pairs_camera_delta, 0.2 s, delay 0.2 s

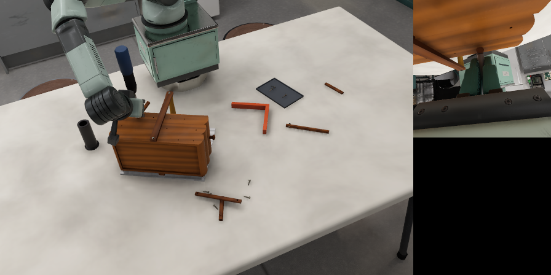R -202 -85 1148, 16 -5 99, -99 -6 16, 10. Camera 920, -8 -71 -70

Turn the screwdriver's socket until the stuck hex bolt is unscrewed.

position x=+2 y=-1 z=+0 rotation rx=-0.3 ry=+0.5 rz=-0.2 grip=+12
